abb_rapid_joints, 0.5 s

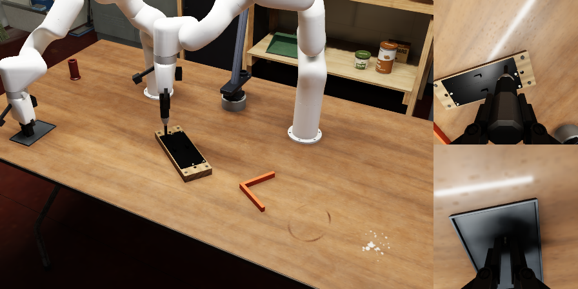R joints -18 33 -9 107 7 41 -22, 560 -577 29, 0 0 -100, -16 -99 0, 12. L joints 68 7 -14 115 2 54 -2, 361 -82 192, 4 -5 -100, -81 -59 0, 30. Camera 1548 773 1049, -71 -39 -58, -48 88 0
T_ROB_R: MoveAbsJ [-18.2,32.8,-8.8,107.3,7.4,40.6,-21.8], vmax, fine, tool0;
T_ROB_R: g_MoveTo 11.7;
T_ROB_L: MoveAbsJ [67.6,7.3,-14.3,115.4,2.5,53.9,-1.8], vmax, fine, tool0;
T_ROB_L: g_MoveTo 29.9;

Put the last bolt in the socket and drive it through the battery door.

T_ROB_R: MoveAbsJ [-18.1,32.7,-8.6,106.0,7.7,40.3,-21.6], vmax, fine, tool0;
T_ROB_L: MoveAbsJ [67.5,7.8,-14.3,115.9,2.6,53.4,-2.0], vmax, fine, tool0;
T_ROB_L: g_MoveTo 0.0;
